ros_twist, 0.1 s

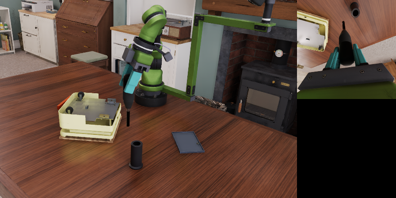R 462 280 1040, 27 -22 -94, 43 90 -8, 38. Camera 1057 870 1362, -70 -59 -40, -66 75 5

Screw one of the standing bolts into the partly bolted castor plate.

twist: {linear: {x: -0.015, y: -0.231, z: 0.011}, angular: {x: -0.28, y: 0.43, z: 0.34}}
gripper: {position: 0.000}
